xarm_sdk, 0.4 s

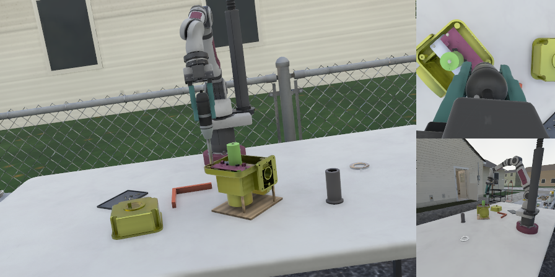R 495 -47 1044, 31 1 -95, 4 -100 0, 35. Camera 1689 -28 1258, -97 -2 -23, 2 99 -14
arm.set_servo_cartesian([494.5, -47.5, 1043.6, -179.9, -17.9, 2.0])
arm.set_gripper_position(376)

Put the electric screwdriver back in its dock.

arm.set_servo_cartesian([496.4, -28.9, 1095.0, -180.1, -18.4, 3.6])
arm.set_gripper_position(4)
